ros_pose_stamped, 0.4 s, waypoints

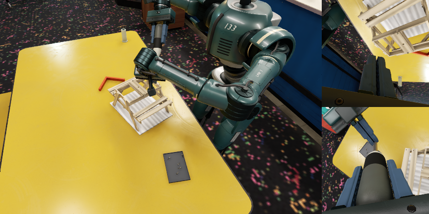R 375 -55 458, 36 61 -71, 65 -71 -28, 36. L 438 53 348, -29 -50 -82, 87 -50 0, 2. Base. Camera 667 712 885, -26 -66 -70, -93 37 0
right_pose: {position: {x: 0.3752, y: -0.0555, z: 0.4579}, orientation: {x: -0.878, y: -0.288, z: -0.287, w: 0.252}}
right_gripper: {position: 0.0356}
left_pose: {position: {x: 0.4377, y: 0.0526, z: 0.3480}, orientation: {x: 0.826, y: 0.476, z: -0.261, w: 0.151}}
left_gripper: {position: 0.0016}
base: {forward: 0.0000, left: 0.0000, turn_left: 0.000}

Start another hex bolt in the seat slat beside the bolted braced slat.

right_pose: {position: {x: 0.3753, y: -0.0541, z: 0.4567}, orientation: {x: -0.897, y: -0.215, z: -0.267, w: 0.278}}
right_gripper: {position: 0.0000}
left_pose: {position: {x: 0.4366, y: 0.0534, z: 0.3515}, orientation: {x: 0.826, y: 0.475, z: -0.263, w: 0.153}}
left_gripper: {position: 0.0000}
base: {forward: 0.0000, left: -0.0001, turn_left: 0.000}
